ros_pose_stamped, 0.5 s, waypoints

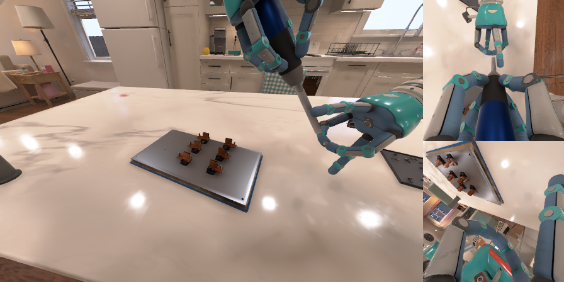R 390 -180 108, -17 80 -57, -98 -20 0, 0, tips 0 -5 110, 88 0 115, 0 6 110, -83 0 118. L 408 -79 247, -13 -60 -79, -58 -60 55, 23, tips 0 19 122, 18 0 122, 0 -18 121, -19 0 122. Base. Camera 166 7 261, 83 7 -56, 8 -100 0
right_pose: {position: {x: 0.3904, y: -0.1805, z: 0.1084}, orientation: {x: -0.688, y: 0.560, z: 0.359, w: 0.290}}
right_gripper: {position: 0.0000}
right_thumb: {thumb_x: 0.0000, thumb_y: -0.0048, thumb_z: 0.1099}
right_index: {index_x: 0.0883, index_y: 0.0000, index_z: 0.1153}
right_middle: {middle_x: 0.0000, middle_y: 0.0057, middle_z: 0.1100}
right_ring: {ring_x: -0.0828, ring_y: 0.0000, ring_z: 0.1182}
left_pose: {position: {x: 0.4081, y: -0.0788, z: 0.2468}, orientation: {x: 0.895, y: -0.310, z: 0.038, w: 0.320}}
left_gripper: {position: 0.0233}
left_thumb: {thumb_x: 0.0000, thumb_y: 0.0188, thumb_z: 0.1216}
left_index: {index_x: 0.0177, index_y: 0.0000, index_z: 0.1217}
left_middle: {middle_x: 0.0000, middle_y: -0.0179, middle_z: 0.1213}
left_ring: {ring_x: -0.0190, ring_y: 0.0000, ring_z: 0.1219}
base: {forward: 0.0000, left: 0.0000, turn_left: 0.000}

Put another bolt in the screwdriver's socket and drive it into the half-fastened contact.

right_pose: {position: {x: 0.3904, y: -0.1804, z: 0.1083}, orientation: {x: -0.688, y: 0.560, z: 0.359, w: 0.290}}
right_thumb: {thumb_x: 0.0000, thumb_y: -0.0039, thumb_z: 0.1098}
right_index: {index_x: 0.0887, index_y: 0.0000, index_z: 0.1150}
right_middle: {middle_x: 0.0000, middle_y: 0.0006, middle_z: 0.1051}
right_ring: {ring_x: -0.0845, ring_y: 0.0000, ring_z: 0.1175}
left_pose: {position: {x: 0.4090, y: -0.0914, z: 0.2324}, orientation: {x: 0.909, y: -0.268, z: 0.027, w: 0.319}}
left_gripper: {position: 0.0085}
left_thumb: {thumb_x: 0.0000, thumb_y: -0.0092, thumb_z: 0.1026}
left_index: {index_x: -0.0213, index_y: 0.0000, index_z: 0.0894}
left_middle: {middle_x: -0.0010, middle_y: 0.0201, middle_z: 0.0903}
left_ring: {ring_x: 0.0210, ring_y: 0.0000, ring_z: 0.0859}
